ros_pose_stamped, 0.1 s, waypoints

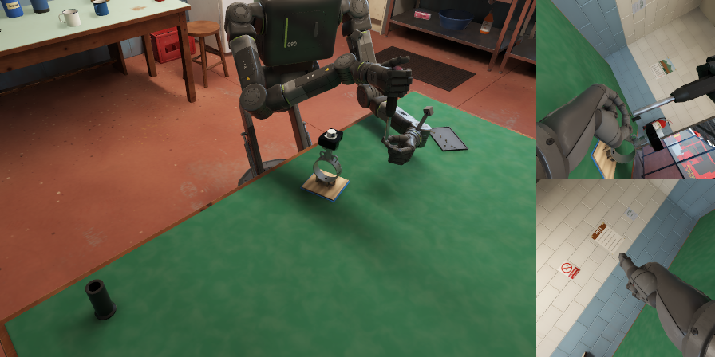R 624 110 378, 52 84 14, 84 -53 12, 0, tips 65 95 80, 22 47 75, 5 43 73, -11 42 72, -29 50 75. L 609 59 149, -10 -97 23, -99 10 2, 0, tips 18 -40 106, 19 -53 108, 7 -44 68, -10 -41 61, -21 -41 55. Base. Camera 1429 -578 835, -73 24 -64, 31 95 0
right_pose: {position: {x: 0.6241, y: 0.1105, z: 0.3782}, orientation: {x: -0.551, y: -0.355, z: -0.680, w: 0.328}}
right_gripper: {position: 0.0000}
right_thumb: {thumb_x: 0.0647, thumb_y: 0.0951, thumb_z: 0.0799}
right_index: {index_x: 0.0218, index_y: 0.0468, index_z: 0.0751}
right_middle: {middle_x: 0.0048, middle_y: 0.0429, middle_z: 0.0726}
right_ring: {ring_x: -0.0115, ring_y: 0.0419, ring_z: 0.0716}
right_little: {little_x: -0.0292, little_y: 0.0497, little_z: 0.0748}
left_pose: {position: {x: 0.6089, y: 0.0594, z: 0.1490}, orientation: {x: 0.420, y: -0.454, z: 0.521, w: 0.588}}
left_gripper: {position: 0.0000}
left_thumb: {thumb_x: 0.0180, thumb_y: -0.0400, thumb_z: 0.1060}
left_index: {index_x: 0.0192, index_y: -0.0526, index_z: 0.1079}
left_middle: {middle_x: 0.0068, middle_y: -0.0442, middle_z: 0.0684}
left_ring: {ring_x: -0.0096, ring_y: -0.0411, ring_z: 0.0607}
left_little: {little_x: -0.0208, little_y: -0.0405, little_z: 0.0548}
base: {forward: 0.0000, left: 0.0000, turn_left: 0.000}

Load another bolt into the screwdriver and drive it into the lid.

right_pose: {position: {x: 0.6240, y: 0.1102, z: 0.3789}, orientation: {x: -0.556, y: -0.354, z: -0.681, w: 0.319}}
right_thumb: {thumb_x: 0.0640, thumb_y: 0.0955, thumb_z: 0.0799}
right_index: {index_x: 0.0220, index_y: 0.0475, index_z: 0.0727}
right_middle: {middle_x: 0.0049, middle_y: 0.0440, middle_z: 0.0696}
right_ring: {ring_x: -0.0116, ring_y: 0.0436, ring_z: 0.0702}
right_little: {little_x: -0.0296, little_y: 0.0494, little_z: 0.0750}
left_pose: {position: {x: 0.6088, y: 0.0595, z: 0.1485}, orientation: {x: 0.421, y: -0.455, z: 0.518, w: 0.589}}
left_thumb: {thumb_x: 0.0185, thumb_y: -0.0426, thumb_z: 0.1049}
left_index: {index_x: 0.0199, index_y: -0.0507, index_z: 0.1067}
left_middle: {middle_x: 0.0067, middle_y: -0.0443, middle_z: 0.0678}
left_little: {little_x: -0.0214, little_y: -0.0404, little_z: 0.0542}
base: {forward: -0.0003, left: 0.0008, turn_left: -0.001}
